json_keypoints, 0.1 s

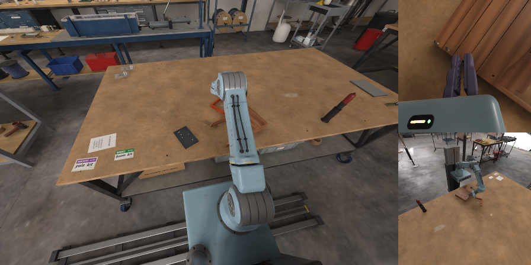R 614 -221 85, -40 -72 -57, -87 49 0, 6. Base. Camera 13 170 675, 60 -12 -79, -20 -98 0
{"arm": {"points": [662.3, -134.8, 153.2, 625.0, -227.2, 85.2, 602.4, -214.5, 85.2]}, "base": [0.0, 0.0, 0.000]}

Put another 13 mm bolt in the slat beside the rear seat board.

{"arm": {"points": [654.9, -131.3, 149.2, 615.0, -222.3, 81.2, 597.5, -212.4, 81.2]}}
